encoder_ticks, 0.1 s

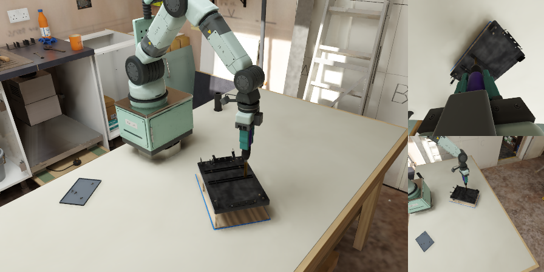R joints 3 35 5 102 -4 44 -12, 488 -29 222, -1 0 -100, 26 -96 0, 35. Camera 1074 -875 838, -59 64 -50, 75 66 -3
2084,2451,2099,3205,2005,2545,1915,35

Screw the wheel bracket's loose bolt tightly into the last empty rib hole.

2084,2443,2100,3203,2006,2555,1916,25
